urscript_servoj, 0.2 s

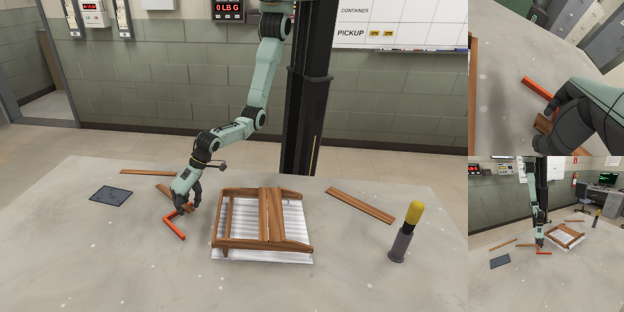R joints -38 22 80 -11 -67 18, 604 389 35, 0 0 -100, 93 36 0, 26, tips 19 25 148, 19 88 150, 8 52 89, -14 49 79. Torso joints 633. Base. Camera 716 1216 768, -29 -80 -53, -94 34 -1
servoj([-0.6671, 0.3888, 1.4046, -0.1898, -1.1733, 0.3124])
rq_move(197)
set_thumb([0.019, 0.025, 0.148])
set_index([0.019, 0.088, 0.150])
set_middle([0.008, 0.052, 0.089])
set_ring([-0.014, 0.049, 0.079])
set_torso([0.633])
set_base([0.000, 0.000, 0.0000])

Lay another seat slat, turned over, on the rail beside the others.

rq_move(212)
set_thumb([0.019, 0.029, 0.148])
set_index([0.020, 0.083, 0.150])
set_base([0.000, 0.000, -0.0001])
